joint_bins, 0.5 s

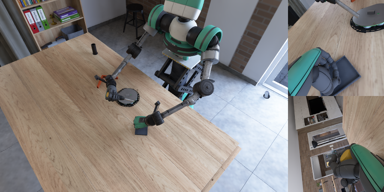R joints 50 12 -36 56 141 -42 37, 666 25 985, 3 77 64, 76 40 -51, 0, tips 35 64 103, 20 38 68, 6 36 67, -9 33 63, -22 32 59. L joints 61 32 -51 56 90 -67 -47, 601 180 773, -17 -11 -98, -55 84 0, 0, tips 18 -41 105, 19 -53 107, 7 -45 63, -10 -43 56, -22 -42 51. Torso joints 230. Base. Camera 1036 639 1774, -46 -47 -75, -72 69 1

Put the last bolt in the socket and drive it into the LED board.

128 128 128 128 128 128 128 0 128 128 128 128 128 128 128 128 128 128 128 128 128 128 128 146 105 126 83 137 88 61 0 128 128 128 128 128 128 128 128 128 128 128 128 128 128 128 128 128 128 128
